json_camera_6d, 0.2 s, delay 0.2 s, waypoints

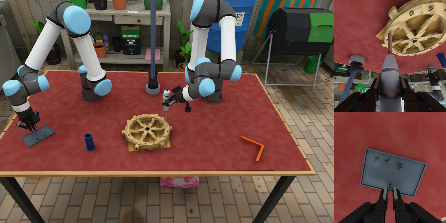R -755 89 1304, -3 75 66, -46 58 -67, 10. L 3 -58 1278, -66 20 73, -56 52 -65, 37. Camera 1001, 4 -76 -65
{"right": {"position": [-0.755, 0.089, 1.304], "rotation": [0.889, 0.322, -0.325, -0.456, 0.580, -0.675], "gripper": 0.010}, "left": {"position": [0.003, -0.058, 1.278], "rotation": [0.504, 0.833, 0.228, -0.562, 0.517, -0.646], "gripper": 0.037}}

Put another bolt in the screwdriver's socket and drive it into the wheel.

{"right": {"position": [-0.753, 0.091, 1.306], "rotation": [0.889, 0.328, -0.320, -0.457, 0.572, -0.681], "gripper": 0.010}, "left": {"position": [0.004, -0.058, 1.277], "rotation": [0.505, 0.831, 0.233, -0.559, 0.520, -0.646], "gripper": 0.027}}
